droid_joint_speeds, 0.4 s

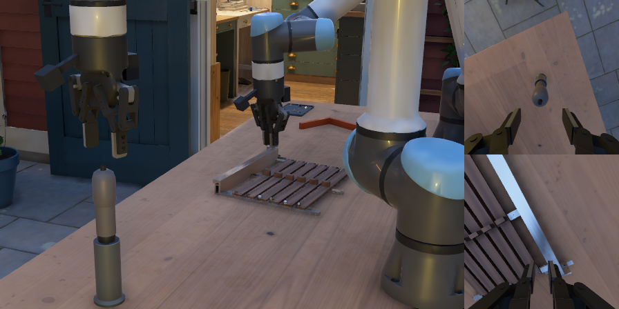R joints 26 20 107 123 92 151, 491 -69 81, -5 -5 -100, 82 -57 -1, 20. L joints -42 1 103 104 90 25, 511 643 255, 0 0 -100, 92 -39 0, 63. Camera 13 1418 513, 35 -89 -29, -93 -37 1

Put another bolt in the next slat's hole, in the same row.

[-0.52, -0.29, 0.52, 0.56, -0.18, 0.06, 0.77, 0.00, 0.00, 0.00, 0.00, 0.00, 0.00, 0.27]
